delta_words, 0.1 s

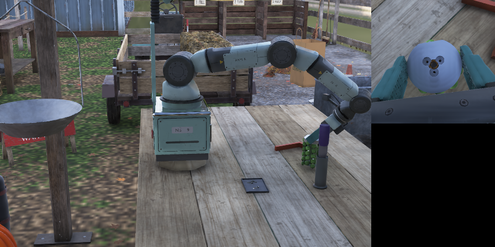R 485 573 1753, -58 72 38, 54 -1 84, 76. Camera 694, 0 28 96, 100 0 0

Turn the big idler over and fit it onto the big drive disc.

R down 2 tipaway 0 open 14
